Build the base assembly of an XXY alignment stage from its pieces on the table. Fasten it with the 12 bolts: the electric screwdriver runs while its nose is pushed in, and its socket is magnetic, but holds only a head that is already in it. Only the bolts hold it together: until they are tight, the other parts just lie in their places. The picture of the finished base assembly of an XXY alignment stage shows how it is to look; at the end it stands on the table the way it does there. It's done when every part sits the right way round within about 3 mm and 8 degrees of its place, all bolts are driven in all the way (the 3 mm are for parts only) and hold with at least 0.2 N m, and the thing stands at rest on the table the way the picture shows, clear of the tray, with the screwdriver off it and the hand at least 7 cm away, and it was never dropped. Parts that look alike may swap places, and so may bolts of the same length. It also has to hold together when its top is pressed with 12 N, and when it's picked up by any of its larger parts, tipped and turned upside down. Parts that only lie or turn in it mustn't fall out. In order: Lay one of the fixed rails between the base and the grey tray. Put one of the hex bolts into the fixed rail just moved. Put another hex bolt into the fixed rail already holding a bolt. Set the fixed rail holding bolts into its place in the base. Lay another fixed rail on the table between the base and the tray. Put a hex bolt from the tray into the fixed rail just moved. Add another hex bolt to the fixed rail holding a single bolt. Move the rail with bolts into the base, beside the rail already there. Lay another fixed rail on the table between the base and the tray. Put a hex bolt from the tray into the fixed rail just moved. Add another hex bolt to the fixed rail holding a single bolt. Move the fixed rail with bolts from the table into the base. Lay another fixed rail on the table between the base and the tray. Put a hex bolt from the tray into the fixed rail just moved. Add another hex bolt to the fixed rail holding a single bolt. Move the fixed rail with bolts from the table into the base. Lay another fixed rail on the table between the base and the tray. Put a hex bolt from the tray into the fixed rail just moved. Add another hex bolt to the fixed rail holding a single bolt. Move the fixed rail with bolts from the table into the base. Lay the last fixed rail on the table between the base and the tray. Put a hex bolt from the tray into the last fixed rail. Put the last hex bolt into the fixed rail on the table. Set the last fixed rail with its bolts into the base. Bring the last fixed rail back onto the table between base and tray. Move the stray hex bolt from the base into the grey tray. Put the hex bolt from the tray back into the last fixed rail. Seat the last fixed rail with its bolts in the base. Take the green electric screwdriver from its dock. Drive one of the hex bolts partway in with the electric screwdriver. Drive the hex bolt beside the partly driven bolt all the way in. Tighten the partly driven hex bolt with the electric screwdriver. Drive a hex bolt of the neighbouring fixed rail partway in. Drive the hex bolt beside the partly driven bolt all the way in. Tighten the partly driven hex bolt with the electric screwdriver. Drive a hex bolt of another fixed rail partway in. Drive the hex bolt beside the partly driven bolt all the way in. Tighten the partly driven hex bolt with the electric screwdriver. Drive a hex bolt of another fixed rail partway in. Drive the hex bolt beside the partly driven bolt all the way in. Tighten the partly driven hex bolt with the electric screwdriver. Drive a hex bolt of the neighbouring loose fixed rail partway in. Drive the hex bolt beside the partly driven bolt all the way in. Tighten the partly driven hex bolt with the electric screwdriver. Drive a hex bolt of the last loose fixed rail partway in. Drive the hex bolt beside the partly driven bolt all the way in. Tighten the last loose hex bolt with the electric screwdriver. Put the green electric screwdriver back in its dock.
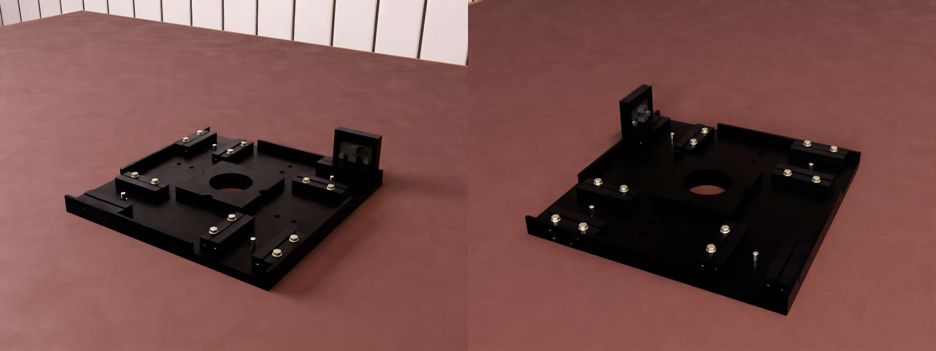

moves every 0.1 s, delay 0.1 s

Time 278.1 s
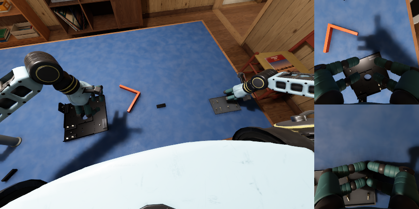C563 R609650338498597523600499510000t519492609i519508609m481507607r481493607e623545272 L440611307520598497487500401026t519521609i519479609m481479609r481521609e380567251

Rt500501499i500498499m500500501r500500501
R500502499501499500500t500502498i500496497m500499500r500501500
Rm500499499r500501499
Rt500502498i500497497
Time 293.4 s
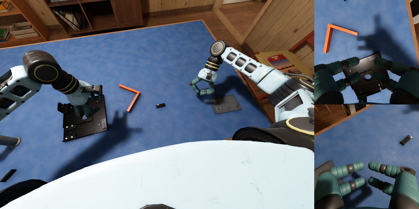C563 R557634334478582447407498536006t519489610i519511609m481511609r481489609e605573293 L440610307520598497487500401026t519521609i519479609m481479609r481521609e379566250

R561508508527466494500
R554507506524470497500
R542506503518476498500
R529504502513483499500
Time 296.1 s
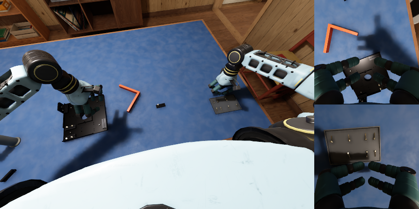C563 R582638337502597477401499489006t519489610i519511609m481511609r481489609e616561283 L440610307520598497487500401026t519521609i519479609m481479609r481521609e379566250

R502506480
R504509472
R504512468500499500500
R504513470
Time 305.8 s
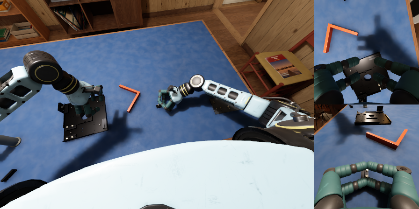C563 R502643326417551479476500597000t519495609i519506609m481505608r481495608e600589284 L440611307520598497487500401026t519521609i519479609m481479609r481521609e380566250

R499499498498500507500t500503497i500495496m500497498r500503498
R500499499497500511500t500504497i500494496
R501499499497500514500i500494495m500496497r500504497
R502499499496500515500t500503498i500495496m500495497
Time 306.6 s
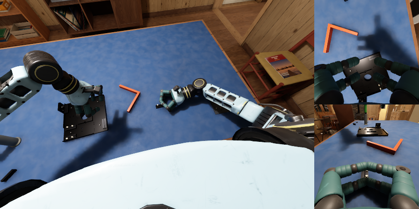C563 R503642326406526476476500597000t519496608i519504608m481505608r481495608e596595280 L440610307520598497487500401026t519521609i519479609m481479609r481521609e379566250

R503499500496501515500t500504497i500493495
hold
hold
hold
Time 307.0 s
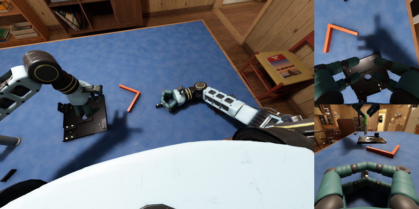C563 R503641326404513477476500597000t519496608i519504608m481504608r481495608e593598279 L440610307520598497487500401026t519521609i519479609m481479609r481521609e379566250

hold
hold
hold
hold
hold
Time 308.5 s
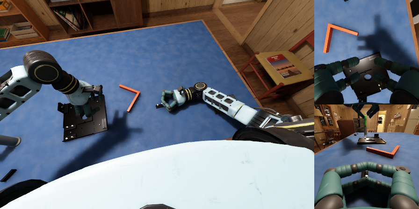C563 R503641326404513477476500597000t519496608i519504608m481504608r481495608e593598279 L440610307520598497487500401026t519521609i519479609m481479609r481521609e379566251

Rt500491502i500508502m500508502r500492502 L526510506500495501500
Ri500507502m500508502r500491503 L537514508500494501500
R501500500t500497501m500504501r500493502 L546519510501492502500
Rr500495501 L552522511501491502500
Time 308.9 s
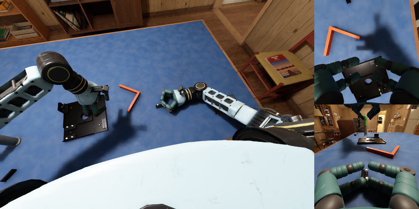C563 R503641326404513477476500597008t519487609i519512609m481512609r481488609e593598279 L448614309519598498492499400026t519521609i519479609m481479609r481521609e385571258

R502499500r500496501 L556523511501490502500
R505497500 L558524512501490502500
R507495501r500499501 L559524513501490502500
R511490502 L559524514501490502500
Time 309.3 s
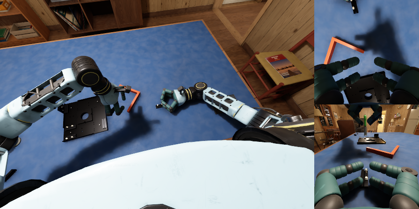C563 R504641326404513477476501597010t519487609i519513609m481513609r481484610e594597279 L465621313516599500502499400026t519521609i519479609m481479609r481521609e397579269

R514484504500499499500r500502500 L558524515501490502500
R518477505501499497500r500503499 L558524515501490502500
R522469505502499493500 L558525515501490502500e552511525
R527466505504499486500 L555523513501490502500
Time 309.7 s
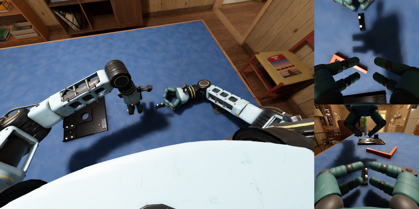C563 R508636328404515476476501597010t519487609i519513609m481513609r481486610e599593279 L483629318514599501513499401026t519521609i519479609m481479609r481521609e412584278

R532466505506499479500 L549521512501491501500
R536472505508498472500 L539516509501493501500
R539478505510498466500 L529512506501495501500
R541484505511498461500 L518508504
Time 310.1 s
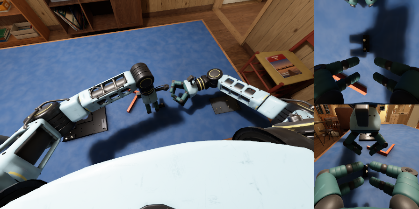C563 R518627329410538477475500597010t519487609i519513609m481513609r481487609e610579280 L498635321511599502522499402026t519521609i519479609m481479609r481521609e425585282

R543487505512498459500
R544489506513498458500
R544491506513497457500 L501500499
R542493506513498459500
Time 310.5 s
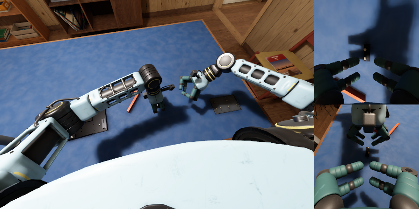C563 R532624331436574482473500596010t519487609i519513609m481513609r481487609e615565281 L501637322511599503523500403026t519521609i519479609m481479609r481521609e428586283

R538494507512498463500
R530495505510499470500
R522495503507499477500
R513497501504500485500
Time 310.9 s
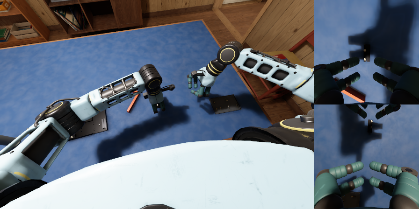C563 R545623333468594491471499596010t519487609i519513609m481513609r481487609e616562283 L501637322511599503524500403026t519521609i519479609m481479609r481521609e428586283

hold
hold
hold
hold
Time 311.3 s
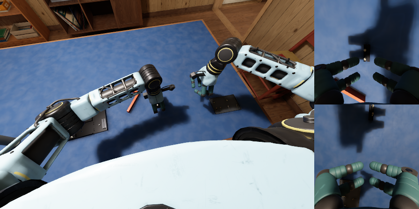C563 R548623334477597493471500596010t519487609i519513609m481513609r481487609e615563284 L501637322511599503524500403026t519521609i519479609m481479609r481521609e428586283

hold
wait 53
L501501499
L503503500
L509506502500500499500
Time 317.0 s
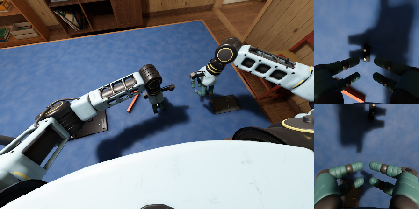C563 R548623334478597493471500596010t519487609i519513609m481513609r481487609e615563284 L502637322511599503524500403026t519521609i519479609m481479609r481521609e428586283

L515509504
L520513505
L521516504501501500500
L518517503
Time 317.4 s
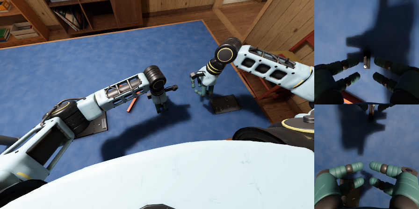C563 R548623334478597493471500596010t519487609i519513609m481513609r481487609e615563284 L507641324511599502523500403026t519521609i519479609m481479609r481521609e434586283

L512516501
L506514500
L502512500
L501509499
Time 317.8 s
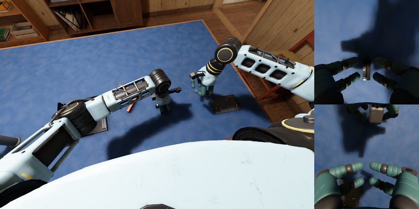C563 R548623334478597493471500596010t519487609i519513609m481513609r481487609e615563284 L510646325511599503523500403026t519521609i519479609m481479609r481521609e438587283

L500506499
hold
hold
hold
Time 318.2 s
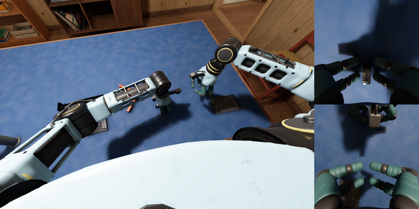C563 R548623334478597493471500596010t519487609i519513609m481513609r481487609e615563284 L510648325511599503523501403026t519521609i519479609m481479609r481521609e438588282

L499500499t500495500i500505500m500505500r500495500
hold
Lt500495500i500505500m500505500r500495500
Lt500495500i500505500m500505500r500495500
Lt500495500i500505500m500505500r500495500
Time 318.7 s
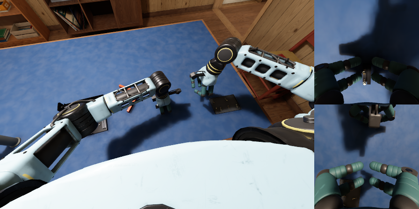C563 R548623334478597493471500596010t519487609i519513609m481513609r481487609e615563284 L510648325511599503523501403016t519516609i519484609m481484609r481516609e438588282

Lt500495500i500505500m500505500r500495500
Lt500495500i500505500m500505500r500500499
Lt500495500i500505500m500499500
Lt500495500i500505500m500499500r500501499
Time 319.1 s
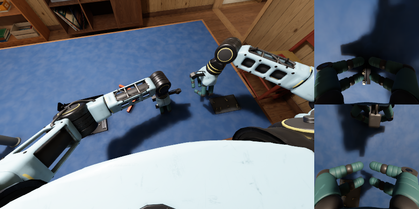C563 R548623334478597493471500596010t519487609i519513609m481513609r481487609e615563284 L510648325511599503523501403006t519511609i519489609m481488609r481513610e438588283

Lt500495500i500505500
Lt500500499i500501498m500502499r500498499
Lt500499498i500503497m500505498r500495498
hold
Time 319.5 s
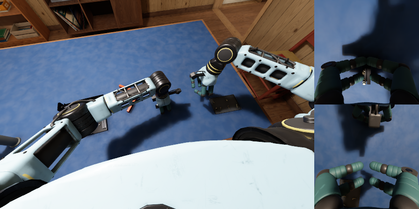C563 R548623334478597493471500596010t519487609i519513609m481513609r481487609e615563284 L510648325511599503523501403000t519506610i519493610m481487609r481514609e438588282

Lt500498498i500504497m500505498r500496498
Lt500498499m500505498r500495498
Lt500497498i500504497m500506497r500495497
Li500505497m500507497r500494497
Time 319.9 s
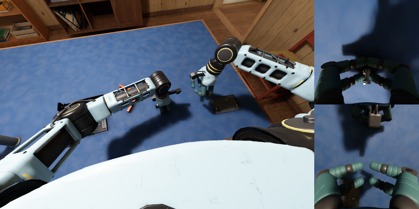C563 R548623334478597493471500596010t519487609i519513609m481513609r481487609e615563284 L510648325511599503523501403000t519506608i519494608m481489608r481513608e438588283

Lt500497498m500507496r500493496
Lt500497498i500506496m500508496
Lt500496498m500508495r500492495
Lt500496497i500506495m500509494
Li500507495r500491494
Lt500495497m500510494r500490494
Lt500495497i500508494m500511493r500490493
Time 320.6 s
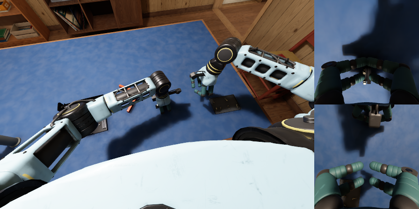C563 R548623334478597493471500596010t519487609i519513609m481513609r481487609e615563284 L510648325511599503523501403000t519505608i519494608m481489609r481513609e438588283

Lt500495496m500511492r500489492
Lt500495496i500509493m500512492
L500499498r500488492
L500497498
L500495498m500512491
L499490499
L497486499500501500500
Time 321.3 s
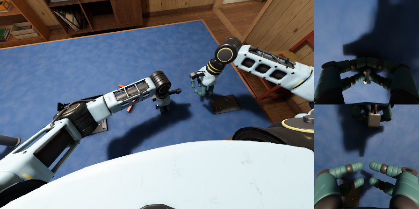C563 R548623334478597493471500596010t519487609i519513609m481513609r481487609e615563284 L510647324511599503523501403000t519505607i519494608m481489609r481513609e438588282

L494481499500502500500r500488491
L491477499500504500500e489491506
L485474499500505500500
L480474498500508500500
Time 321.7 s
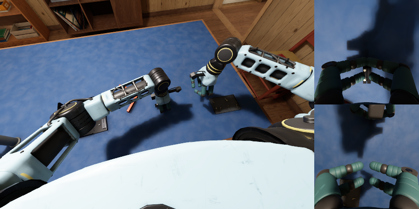C563 R548623334477597493471500596010t519487609i519513609m481513609r481487609e615563284 L508641325512599503520501402000t519505607i519494608m481489609r481513609e435586284

L472476497499510500500
L466479496499513500500
L460483496499515500500
L457488496500516500500
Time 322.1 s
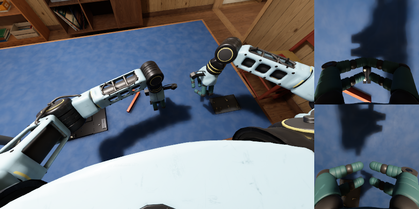C563 R548623334477597493471500596010t519487609i519513609m481513609r481487609e615563284 L500634324512599502510500400000t519505607i519494608m481489609r481513609e426583284

L455493495500517500500
L453496495500517500500
L452499495499518501500
L451500496499518501500
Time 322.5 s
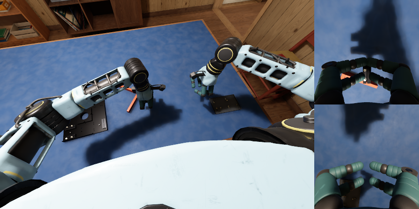C563 R548623334477597493471500596010t519487609i519513609m481513609r481487609e615563284 L487632323512599500492501400000t519505607i519494608m481489609r481513609e414582280

L452500496499518501500e467489486
L452500496500518500500
L452499496500518500500
L452500496500518500500
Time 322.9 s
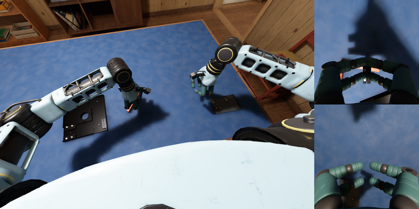C563 R548623334477597493471500596010t519487609i519513609m481513609r481487609e616563284 L474632322512599498475501403000t519505607i519494608m481489609r481512609e406580277

L452500496500518500500
L452500497499518500500
L452499496499518501500
L452499496500518501500
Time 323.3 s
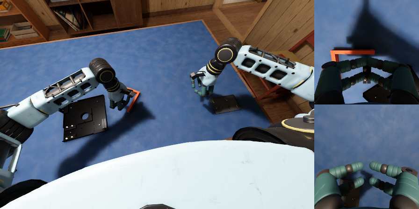C563 R548623334477597493471500596010t519487609i519513609m481513609r481487609e616563284 L457632321511599495454501411000t519505607i519494608m481489609r481512609e395576270

L452499496500518501500
L452499496500517500500
L452499496500517500500
R500499499 L451499496500517500500
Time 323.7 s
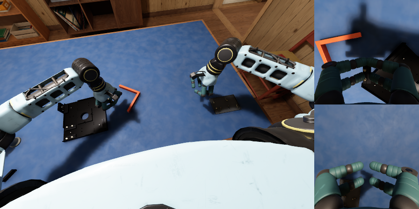C563 R548623334477597493471500596010t519487609i519513609m481513609r481487609e616563284 L443632320510599493438500421000t519505607i519494608m481489609r481512609e389573264

L452499496500518501500
L452499496500518501500
L452500496500518501500
L452500496500518500500e488487486
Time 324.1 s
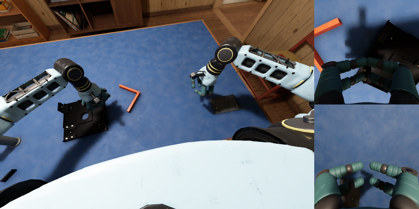C563 R548623334478597493471500596010t519487609i519513609m481513609r481487609e616563284 L428632320508599491424500434000t519505607i519494608m481489609r481512609e384569258

L453500496500518500500
L452500496500518501500
L453502496500518501500
L453504496500517501500
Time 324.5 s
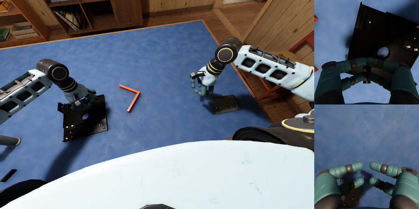C563 R548623334478597493471500596010t519487609i519513609m481513609r481487609e616563284 L413632319506599490413500450000t519505607i519494608m481489609r481512609e381566254

L456506496500516500500
L461507496500514500500
L468507496500512500500
L475507496500510501500
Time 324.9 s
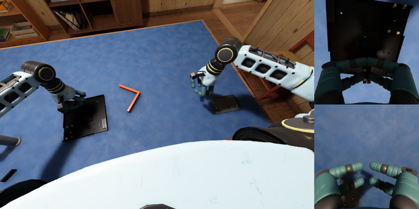C563 R548623334478597493471500596010t519487609i519513609m481513609r481487609e616563284 L401634318505599489407500464000t519505607i519494608m481489609r481512609e379565252

L482506497500507501500
L488504498500505501500
L493502498
hold
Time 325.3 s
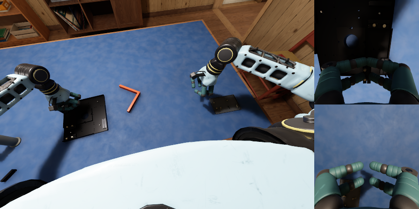C563 R548623334478597493471500596010t519487609i519513609m481513609r481487609e616563284 L394636317503599488404500473000t519505607i519494608m481489609r481512609e379565251

hold
hold
hold
hold
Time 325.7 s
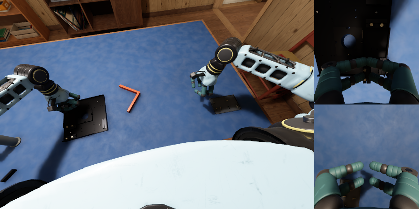C563 R548623334478597493471500596010t519487609i519513609m481513609r481487609e616563284 L393636317503599488403500474000t519505607i519494608m481489609r481512609e379565250

hold
hold
hold
hold
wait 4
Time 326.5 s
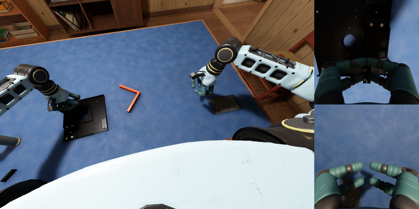C563 R548623334478597493471500596010t519487609i519513609m481513609r481487609e616563284 L393636317503599488403500474000t519505607i519494608m481489609r481512609e379565250

L500500500t500496497i500507495m500510493r500490493
L500502500t500497498i500506496m500509494r500492494
L501505500501500500500i500505497m500507495r500493495
L502510500t500498499i500504497r500494496
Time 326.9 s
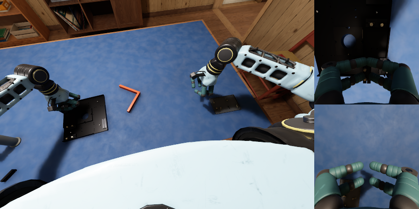C563 R548623334478597493471500596010t519487609i519513609m481513609r481487609e616563284 L393637317503599488403500474000t519505608i519494608m481489609r481513609e379565251

L502513500m500506496
L502514500t500498499i500503498r500495497
L501514500m500505497
L501512500t500498499
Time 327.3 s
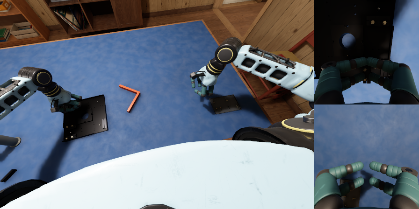C563 R548623334478597493471500596010t519487609i519513609m481513609r481487609e616563284 L394641318503599489404500474000t519506608i519494608m481489609r481513609e380567251

L501509499i500503498
L500507499r500496497
L501505499
L501504499
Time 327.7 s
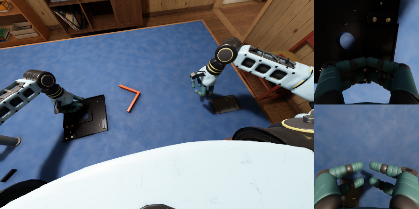C563 R548623334478597493471500596010t519487609i519513609m481513609r481487609e616563284 L394644318503599489404500474000t519506608i519494608m481489609r481513609e381568252

L501503499t500499499m500504497
L500503499t500499499m500505497r500495497
L500503499
L500503499i500502499
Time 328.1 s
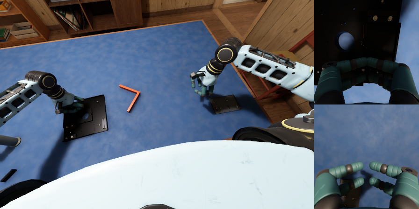C563 R548623334478597493471500596010t519487609i519513609m481513609r481487609e616563284 L394645318503599489404500474000t519505608i519495608m481492607r481510607e381568252

Lt500498499m500501500r500499500
hold
hold
Li500503498
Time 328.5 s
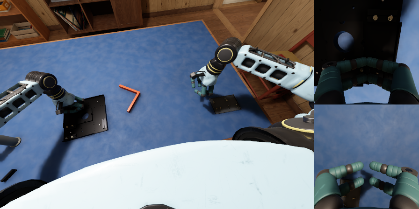C563 R548623334478597493471500596010t519487609i519513609m481513609r481487609e616563284 L394645318503599489403500474000t519505608i519495608m481494606r481508606e381568252

Lr500499500
hold
hold
hold
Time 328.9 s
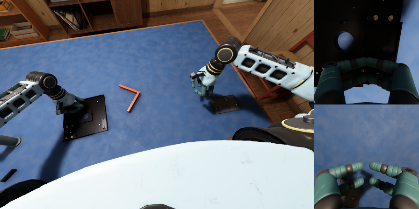C563 R548623334478597493471500596010t519487609i519513609m481513609r481487609e616563284 L394646318503599489403500474000t519505608i519495608m481495606r481507606e381568252

L500499499r500500501
L500498499
L500496499t500498499
L500492499i500502499
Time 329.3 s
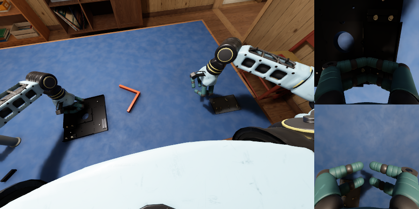C563 R548623334478597493471500596010t519487609i519513609m481513609r481487609e616563284 L394646318503599489403500474000t519505608i519495608m481494606r481507607e381568252

L500487499t500504500i500497500m500496501r500504501
L500481499t500512501i500489501m500489502r500510502
L500477499t500514501i500484501m500485502r500513502
L499475500t500512501
